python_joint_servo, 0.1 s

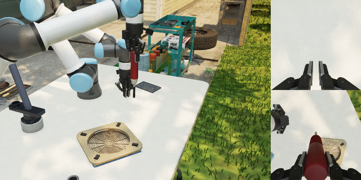R joints 50 39 36 75 90 -6, 433 240 354, 1 -1 -100, 83 -55 1, 35. L joints -21 -27 151 125 90 -57, 329 379 83, 2 0 -100, 59 81 1, 11. Camera 871 -791 732, -35 83 -44, 92 39 1
right.servo_j([0.881, 0.681, 0.629, 1.305, 1.576, -0.106])
right.gripper.move(0.035)
left.servo_j([-0.369, -0.471, 2.634, 2.176, 1.565, -0.998])
left.gripper.move(0.011)

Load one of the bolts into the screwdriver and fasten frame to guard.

right.servo_j([0.882, 0.692, 0.609, 1.305, 1.567, -0.131])
right.gripper.move(0.026)
left.servo_j([-0.513, -0.451, 2.624, 2.190, 1.579, -0.846])
